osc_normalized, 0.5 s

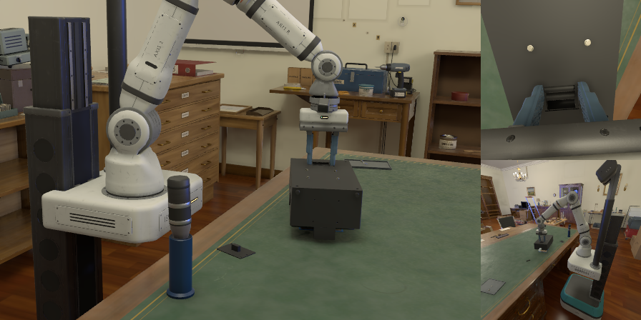R 505 112 133, 0 -1 -100, -96 -28 0, 43. Base. Camera 793 -1250 461, -33 91 -24, 94 35 3

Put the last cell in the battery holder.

[0.008, 0.425, 0.115, 0.008, 0.006, 0.208, 0.07, 0.000, 0.000, 0.000]
